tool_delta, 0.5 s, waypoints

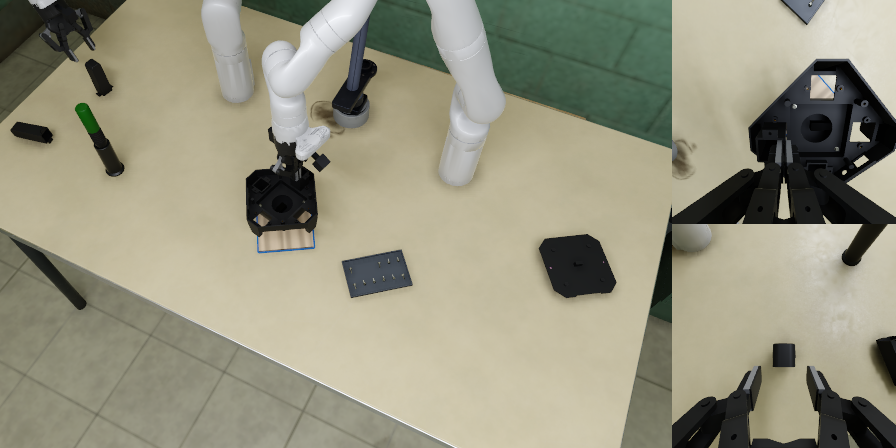R -680 1088 1210, 34 90 -26, -61 0 -79, 50. L -87 1059 784, 1 100 0, -64 1 -77, 1. Camera 1987, 0 85 52, 100 -1 0

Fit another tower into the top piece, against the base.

L500501537500500500499
